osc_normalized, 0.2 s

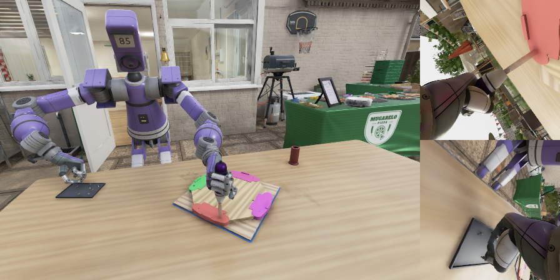R 451 -234 30, 64 31 -70, -68 66 -33, 0, tips 17 39 106, 20 50 107, 6 44 66, -10 42 59. L 804 340 153, 73 68 -9, -68 73 5, 0, tips 35 -63 103, 20 -36 70, 6 -35 69, -9 -32 63. Base. Camera 1214 188 464, -92 17 -36, 19 98 -3

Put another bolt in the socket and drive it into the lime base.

[0.000, 0.000, 0.000, 0.000, 0.000, 0.000, 1.00, 0.000, 0.000, 0.000, 0.000, 0.000, 0.000, 0.000, 0.000, 0.000, 0.000, 0.000, 0.000, -0.004, 0.005, 0.028, 0.000, 0.000, 0.000, 1.00, 0.000, 0.000, 0.000, 0.000, 0.000, 0.000, 0.000, 0.000, 0.000, 0.000, 0.000, 0.000, 0.000, 0.000, 0.000]
